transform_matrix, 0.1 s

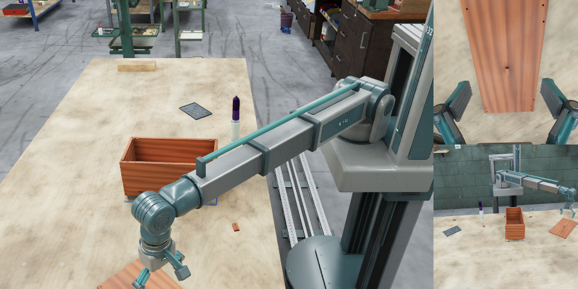R 661 544 111, 1 1 -100, 70 71 1, 96. Base. Camera 527 1144 899, 0 -84 -55, -100 0 0
matrix: -0.711 0.703 0.010 0.661 0.703 0.711 0.007 0.544 -0.002 0.012 -1.000 0.111; gripper: 0.096
base: 0.000 0.000 0.000

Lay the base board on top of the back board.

matrix: -0.711 0.703 0.010 0.668 0.703 0.711 0.007 0.539 -0.002 0.012 -1.000 0.092; gripper: 0.056
